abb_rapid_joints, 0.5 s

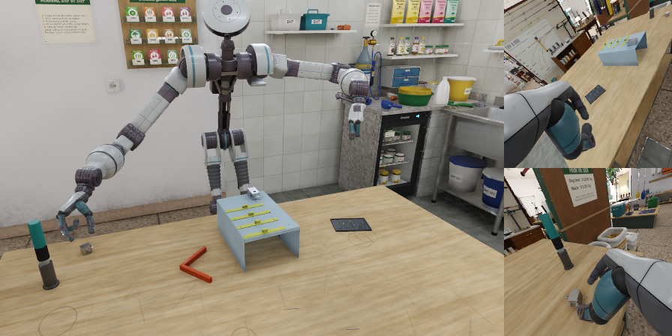R joints 17 44 13 73 38 -33 65, 683 -770 60, 65 29 -71, 39 -92 -2, 32, tips 21 22 153, 21 94 155, 9 54 93. L joints 51 82 -41 110 85 -51 -6, 616 451 275, 0 0 -100, -87 50 0, 1, tips 24 -43 133, 27 -74 135, 9 -54 92. Torso joints 531. Base. Camera 1939 -521 752, -88 31 -37, 33 94 -1
T_ROB_R: MoveAbsJ [16.5,44.3,13.0,73.1,38.4,-33.1,64.5], vmax, fine, tool0;
T_ROB_R: g_MoveTo 31.6;
T_ROB_R: Set_thumb [21.1,22.2,153.0];
T_ROB_R: Set_index [21.3,94.2,154.9];
T_ROB_R: Set_middle [8.7,54.3,92.6];
T_ROB_L: MoveAbsJ [50.7,81.6,-41.0,109.7,85.4,-50.6,-6.2], vmax, fine, tool0;
T_ROB_L: g_MoveTo 0.9;
T_ROB_L: Set_thumb [24.1,-42.9,133.0];
T_ROB_L: Set_index [26.9,-73.8,135.3];
T_ROB_L: Set_middle [8.8,-54.5,92.4];
Set_torso [530.5];
Set_base [0.0,0.0,0.0];

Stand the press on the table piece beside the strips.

T_ROB_R: MoveAbsJ [16.8,44.1,12.9,72.7,37.9,-32.9,64.6], vmax, fine, tool0;
T_ROB_R: g_MoveTo 31.7;
T_ROB_R: Set_thumb [21.2,22.0,153.0];
T_ROB_R: Set_index [20.8,93.7,154.4];
T_ROB_R: Set_middle [8.7,54.4,92.8];
T_ROB_L: g_MoveTo 1.0;
T_ROB_L: Set_thumb [24.2,-43.2,133.1];
T_ROB_L: Set_index [26.1,-73.7,135.3];
T_ROB_L: Set_middle [8.8,-54.5,92.5];
Set_base [0.1,0.0,0.0];
